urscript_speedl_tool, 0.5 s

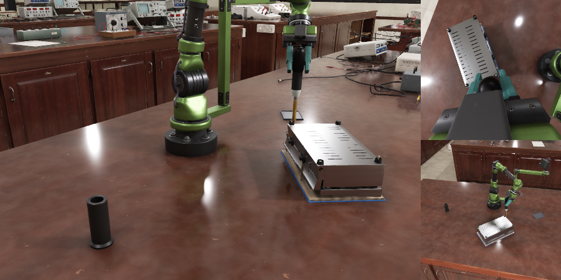R 256 211 1153, -7 86 -51, -99 1 14, 39. Camera 479, 0 35 94, 100 0 0

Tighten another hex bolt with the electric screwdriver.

speedl(in_tool([0.005, 0.003, 0.002, 0.00, 0.00, 0.00]), a=5)
rq_move(176)
